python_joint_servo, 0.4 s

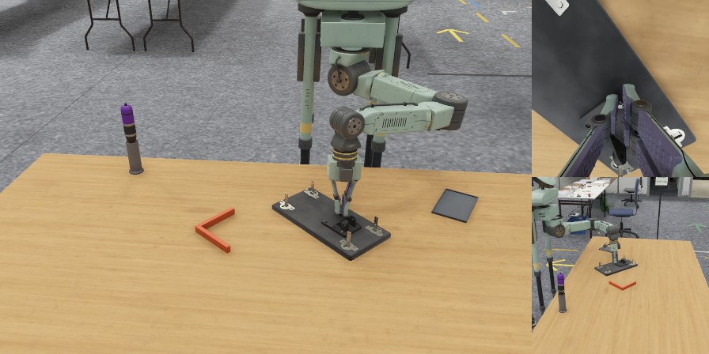R joints -54 87 84 115 -85 -95 -67, 690 -26 41, 8 0 -100, -10 99 0, 5. Torso joints 602. Base. Camera 1839 -107 788, -86 -9 -50, -10 99 -1
arm.servo_j([-0.938, 1.514, 1.466, 2.009, -1.488, -1.654, -1.166])
arm.gripper.move(0.005)
torso.move(0.602)
base.move(0.000, 0.000, 0.000)

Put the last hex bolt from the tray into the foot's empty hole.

arm.servo_j([-0.939, 1.512, 1.468, 2.010, -1.486, -1.653, -1.165])
arm.gripper.move(0.000)
